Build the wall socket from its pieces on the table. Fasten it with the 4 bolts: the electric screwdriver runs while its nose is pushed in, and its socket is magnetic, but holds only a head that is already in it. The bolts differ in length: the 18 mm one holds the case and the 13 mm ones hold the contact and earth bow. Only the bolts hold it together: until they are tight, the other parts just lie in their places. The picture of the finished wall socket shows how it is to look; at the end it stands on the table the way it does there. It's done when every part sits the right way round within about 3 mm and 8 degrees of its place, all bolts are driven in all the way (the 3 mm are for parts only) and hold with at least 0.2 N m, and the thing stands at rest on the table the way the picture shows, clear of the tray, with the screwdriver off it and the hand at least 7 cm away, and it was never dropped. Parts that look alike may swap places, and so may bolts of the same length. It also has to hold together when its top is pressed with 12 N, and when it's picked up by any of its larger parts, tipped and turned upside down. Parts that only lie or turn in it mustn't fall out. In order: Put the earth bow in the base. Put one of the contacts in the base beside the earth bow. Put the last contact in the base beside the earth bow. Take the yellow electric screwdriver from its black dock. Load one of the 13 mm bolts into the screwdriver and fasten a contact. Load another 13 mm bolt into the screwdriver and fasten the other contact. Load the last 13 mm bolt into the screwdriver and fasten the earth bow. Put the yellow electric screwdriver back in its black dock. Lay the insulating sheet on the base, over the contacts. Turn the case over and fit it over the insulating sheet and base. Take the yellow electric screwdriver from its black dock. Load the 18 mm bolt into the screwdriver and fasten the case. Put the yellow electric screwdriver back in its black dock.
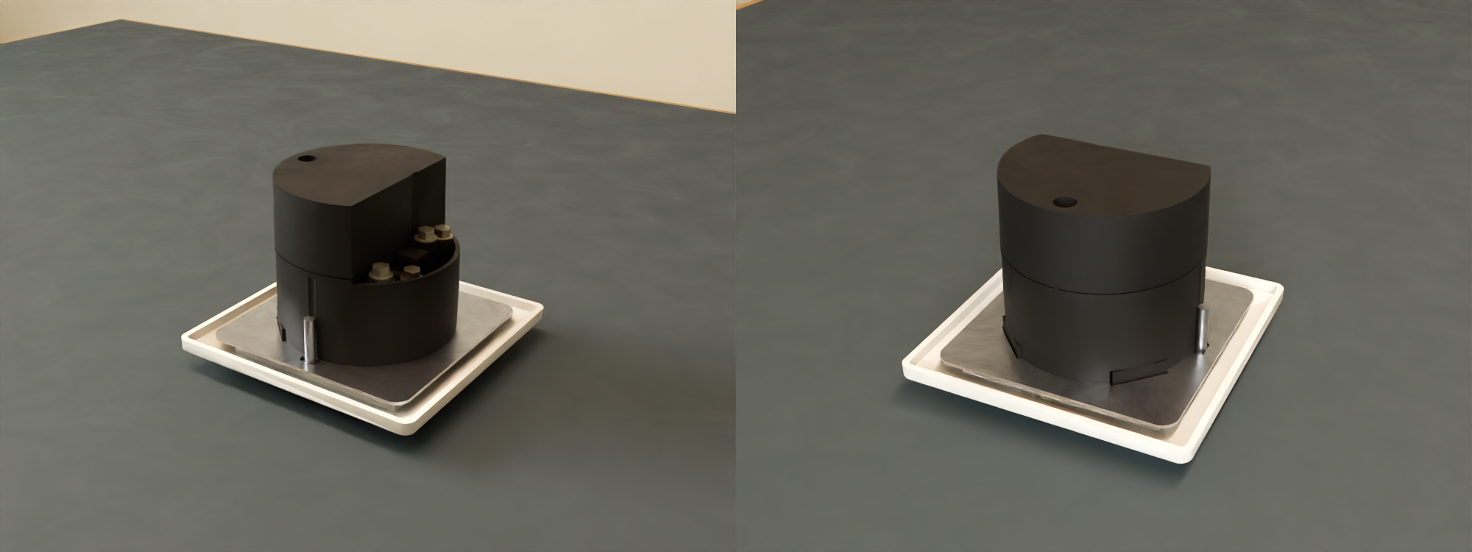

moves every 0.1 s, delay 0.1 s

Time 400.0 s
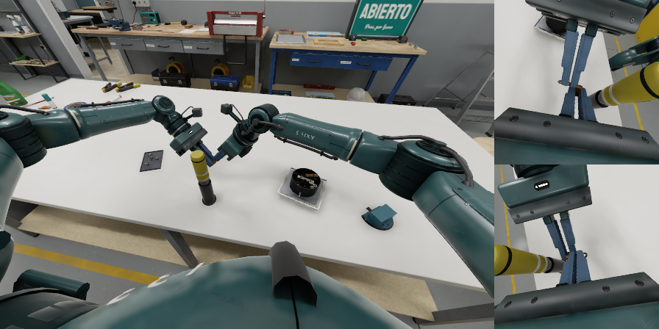C545 R474599353440578518539509591000e570554299 L474602350563568464461487409008e398546307

hold
hold
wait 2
L500500500500500500509
hold
hold
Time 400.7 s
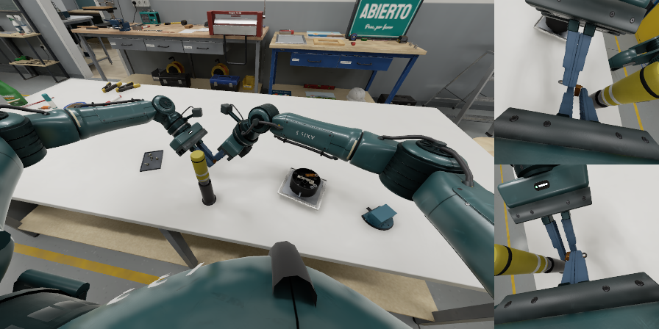C545 R474599353440578518539509591000e570554299 L474602350563568464461487409016e398546307

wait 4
L499498501
L496495503
L491491506
R501500500 L487488507
R503500500498501500500 L486485507e498491499
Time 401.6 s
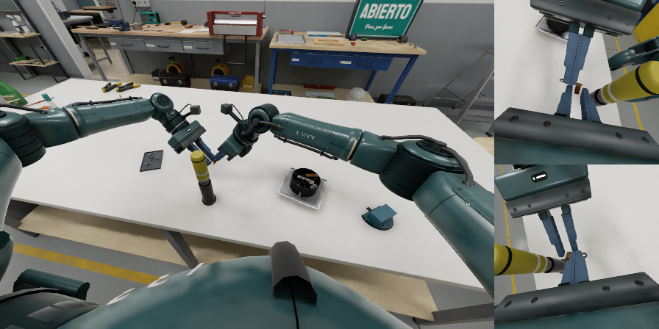C545 R474599353440578518539509591000e570554299 L472600352563568464461487409017e398545307

R507501499496504499500 L488487505
R514502497493509498500 L492491504
R521502495489513497500 L496496502
R527501495485518497500 L498498501
R531501494483521496500
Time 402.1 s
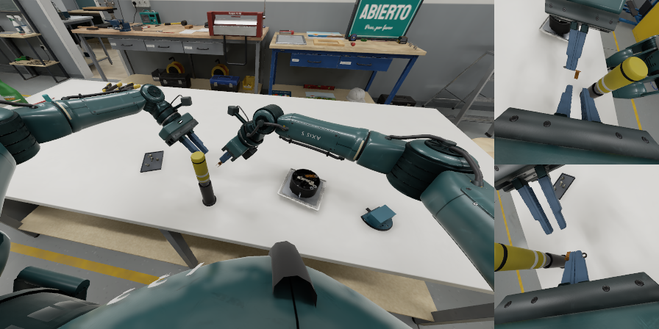C545 R480600352444581517550517585000e574553298 L467596354563568464461487409017e397544306

R533502494484522495500
R533502494484522495500
R533501495485523495500
R533500494486523495500
R533501493486523495500
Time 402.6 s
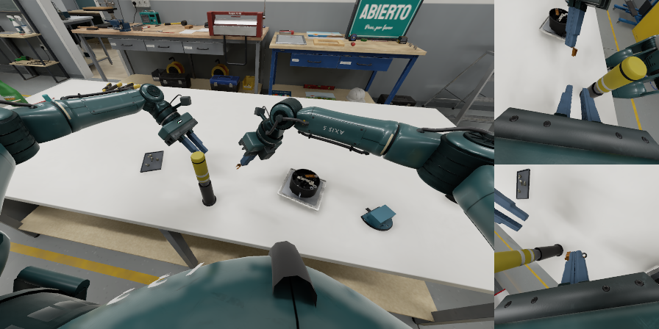C545 R497601350457590512581532550000e583548296 L466596354563568464461487409017e397544306

R534501493487524494500
R533501493488524494500
R532502494488525494500
R532503493489525494500
R532502493490525493500
